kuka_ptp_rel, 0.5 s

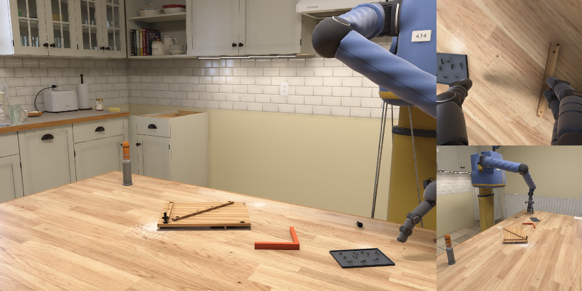R joints 81 4 -120 95 -69 -18 54, 636 73 51, 12 -15 -98, -62 77 -19, 151, tips 0 -87 177, 15 86 178, -15 85 178. Torso joints 878. Base. Camera 1839 131 523, -83 -53 -19, -54 84 0

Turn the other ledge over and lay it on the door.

PTP_REL {A1 -0.38, A2 -0.09, A3 -0.13, A4 -0.40, A5 0.21, A6 -0.23, A7 -0.24}
GRIP(150.4)
